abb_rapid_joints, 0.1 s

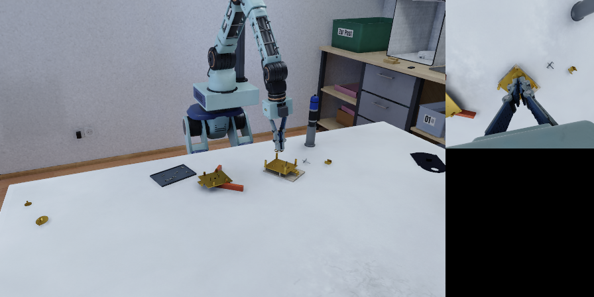R joints -3 33 0 108 9 37 -4, 514 53 95, 4 10 -99, 0 100 10, 3. Torso joints 324. Base. Camera 1588 -572 663, -85 31 -43, 35 94 -1
MoveAbsJ [-3.4,32.8,-0.3,108.0,9.4,36.7,-4.2], vmax, fine, tool0;
g_MoveTo 2.9;
Set_torso [324.4];
Set_base [0.0,0.0,0.0];

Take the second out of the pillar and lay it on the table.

MoveAbsJ [0.5,28.6,1.9,113.2,12.1,38.8,-7.9], vmax, fine, tool0;
g_MoveTo 0.0;
Set_base [0.0,-0.2,0.0];
